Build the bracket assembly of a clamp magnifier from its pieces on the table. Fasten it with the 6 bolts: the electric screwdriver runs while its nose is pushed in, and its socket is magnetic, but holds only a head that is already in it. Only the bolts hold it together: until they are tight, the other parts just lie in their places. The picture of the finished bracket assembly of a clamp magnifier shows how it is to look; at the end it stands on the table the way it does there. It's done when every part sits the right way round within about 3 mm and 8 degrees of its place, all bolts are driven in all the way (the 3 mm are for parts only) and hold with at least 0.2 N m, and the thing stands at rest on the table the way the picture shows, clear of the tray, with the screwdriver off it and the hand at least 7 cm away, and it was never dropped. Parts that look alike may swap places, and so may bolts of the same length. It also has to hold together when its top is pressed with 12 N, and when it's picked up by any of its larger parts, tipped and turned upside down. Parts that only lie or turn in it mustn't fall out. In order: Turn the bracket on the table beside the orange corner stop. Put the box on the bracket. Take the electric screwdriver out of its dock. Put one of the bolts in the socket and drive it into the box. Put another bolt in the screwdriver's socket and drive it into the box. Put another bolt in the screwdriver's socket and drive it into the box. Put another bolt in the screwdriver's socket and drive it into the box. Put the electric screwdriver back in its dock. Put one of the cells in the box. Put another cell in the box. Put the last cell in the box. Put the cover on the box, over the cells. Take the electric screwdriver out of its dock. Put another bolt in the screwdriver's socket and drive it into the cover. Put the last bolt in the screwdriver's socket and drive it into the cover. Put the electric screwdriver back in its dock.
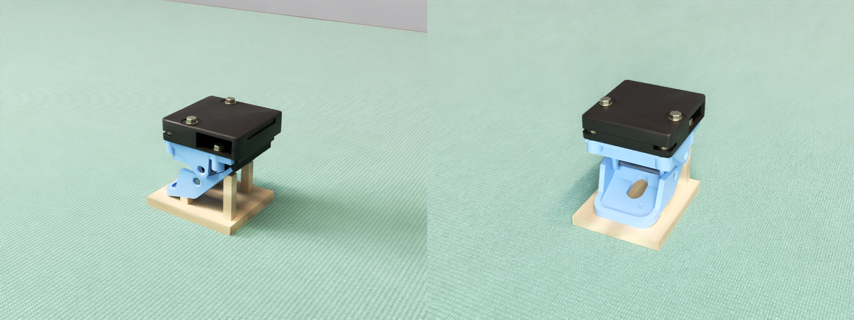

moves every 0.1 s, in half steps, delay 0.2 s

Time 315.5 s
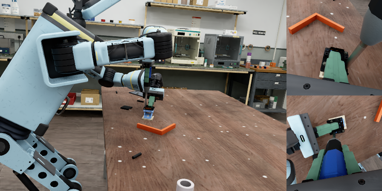C513 R509558572500600499482499402033e515509496 L515590567483547413402500519000e451568638

R502510501
hold
hold
R502510501
hold
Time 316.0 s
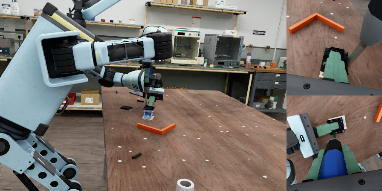C513 R509558572500600499482499402033e515509496 L515590567483547413402500519000e451568638

hold
R502510501
hold
R502510501
hold
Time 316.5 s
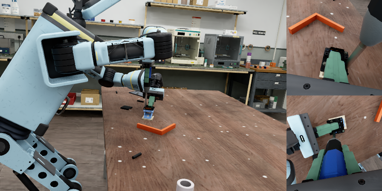C513 R509558572500600499482499402033e515509496 L515590567483547413402500519000e451568638

R502510501
hold
hold
R502510501
hold
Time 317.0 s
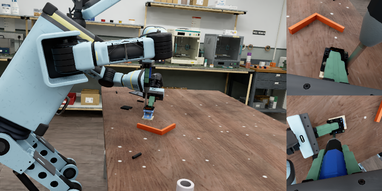C513 R509559572500600499482499402033e515509496 L515590567483547413402500519000e451568638

Re509594512
hold
hold
hold
R502510501
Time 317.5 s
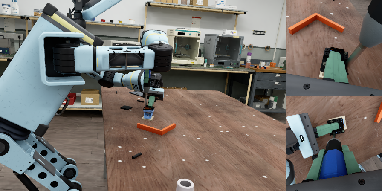C513 R508559572501600499483499401032e516520498 L515590567483547413402500519000e451569639

R502512501
hold
R502512501
hold
R502514501
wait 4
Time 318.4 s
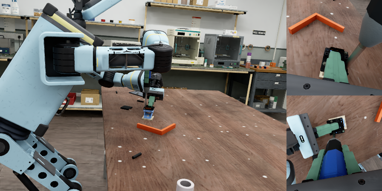C513 R509559572500600499482499402033e516520498 L515590567483547413402500519000e451569639

hold
hold
hold
Re500516500
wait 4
R501512503e501500496
R501510503e501492496
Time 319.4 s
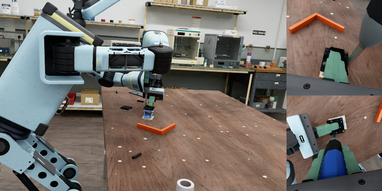C513 R509559572500600499482499402033e516522498 L515590567483547414402500519000e451568638

R501506503e500488494
R502498501 L499516502
R502486501e499480496
R502472501e498464495 L499510502
R502450501e495450496 L499504504
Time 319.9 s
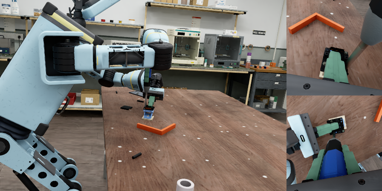C513 R509558572500600499482499402033e516518498 L515590567483547414402500519000e451568638

R502442501 L499492508504500499500
R500448500e491452501 L502474518
R500450500e490448499 L506460532502498501500e502480518
R500462500 L506456544504496506500
R500478500 L500466553507492515500
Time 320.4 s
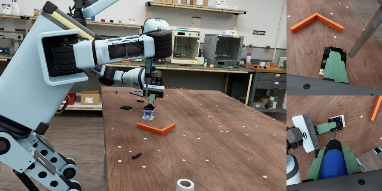C513 R509545572500600500482499402033e515507497 L515586570483549414402500519000e451566639

L501470562512482526500
R500496500 L494490566518472538500
L491498567524466547500
L490504571528460552500
L488506574529454557500
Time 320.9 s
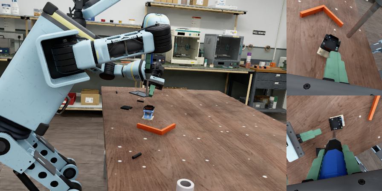C513 R509541572500600499482499402033e513502497 L515579586485556418403475500000e449559648

L489506579529450557500
L490504577527448554500
L489504574529448551514
L489504574528448548506
L490502575526446545505
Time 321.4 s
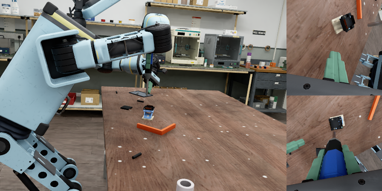C513 R509541572500600499482499402033e513502497 L512580607488569429439438450000e444551658

L490502575526444545500
L489504573525442543505
L489502573526440539500
L489502573526440539500
L489504573525438537500
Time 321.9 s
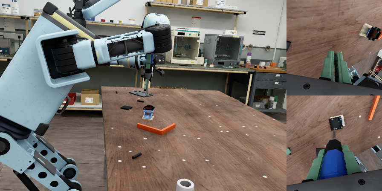C513 R509541572500600499482499402033e513502497 L509581628490581442504442419005e438543665

L487504572524436534500
L486502576525432532500
L489502579525430530503
L489502579524430528500
L487504574523430525500
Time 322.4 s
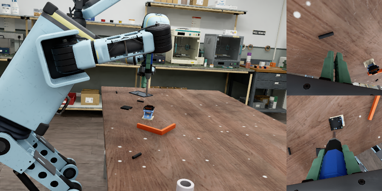C513 R509541572500600499482499402033e513502497 L506581646493589456563470428005e433537669

L487504574522430523503
L489506574521430520500
L489508574521430518500
L490512571520430516500
L491518569521430514500
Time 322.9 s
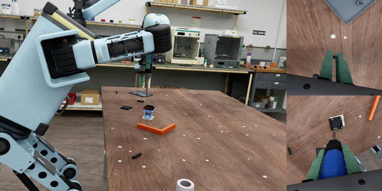C513 R509541572500600499482499402033e513502497 L503583667495596472598500483008e429534672

L490526564519428511500
L492532559519428507500e490498505
L493538549520430505500
L494540534518432502500
L495538521516438502500
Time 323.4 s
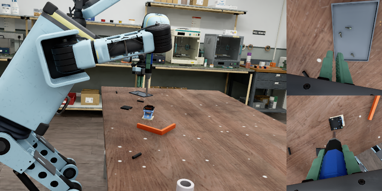C513 R509541572500600499482499402033e513502497 L500589687498599489583508556008e427533673

L498528512511454500500
L499518502506472500500
L500510500504486501500
L501504498502494501500
hold
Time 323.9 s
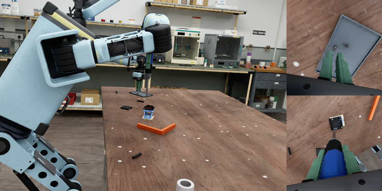C513 R509541572500600499482499402033e513502497 L499597691499600500551501586008e425535674

L500500500
hold
hold
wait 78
L500504500
L500510500501500498503
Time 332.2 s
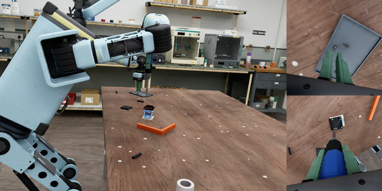C513 R509541572500600499482499402033e513502497 L499598691499600500550500587008e425536674

L501518498499500497503
L503520499498500499503
L503520499500500500496
L500516500
L498508499
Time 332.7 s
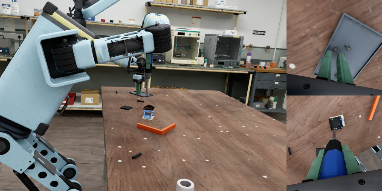C513 R509541572500600499482499402033e513502497 L500602691500600500550501587011e425537673

L500502500500500500504
hold
L500500500
L497500501
L495500502
hold
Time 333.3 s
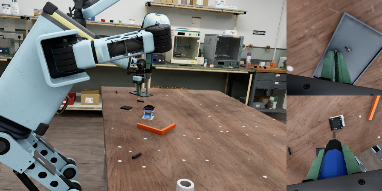C513 R509541572500600499482499402033e513502497 L500603691500600500550500587005e425538673

L497500501
L498502499
L498504499500500500495
hold
hold
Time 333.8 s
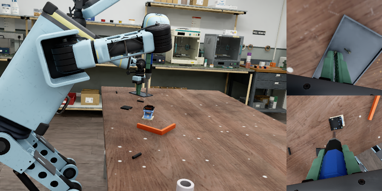C513 R509541572500600499482499402033e513502497 L499604691500600500550500587005e425538673

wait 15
L500502500
L500496500
L501484498
L501470498498502499500
L501458490496512499500
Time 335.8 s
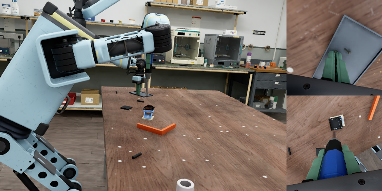C513 R509541572500600499482499402033e513502497 L499603691500600500550500587002e425538673

L503454480492524499500
L506460466487540500500
L510470455483554500500
L510478448480564497500
L509482444477570494500
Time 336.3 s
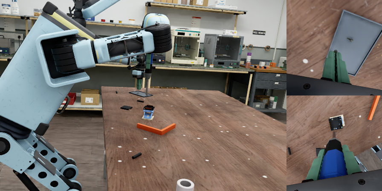C513 R509541572500600499482499402033e513502497 L500593687500600494565505576002e424534674

R499496502 L511484440474574491500
R502494505 L512486436471576486500
R512492515 L509486438472574484500
R520490526 L511486440473570480500
R524496534 L511486445472566477500
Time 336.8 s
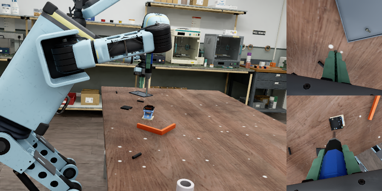C513 R509541573500600499482499402033e513502498 L503588671496596472598509516002e429535672

R526502535 L511484445471566475500
R519508526 L511484445470566470500
R508510513 L511484445471564468500
R502508505 L509486444472560467500
L510488442468558463500
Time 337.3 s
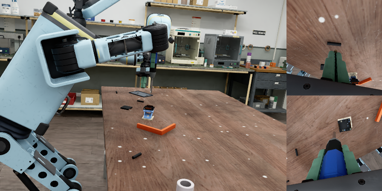C513 R515541581499600499482499402033e511502506 L506583655492587451587482454002e434538668

L510492442468556459500
L512494441469556457500
L511498440469554455500
L508498441468550453500
L507500443467546450500
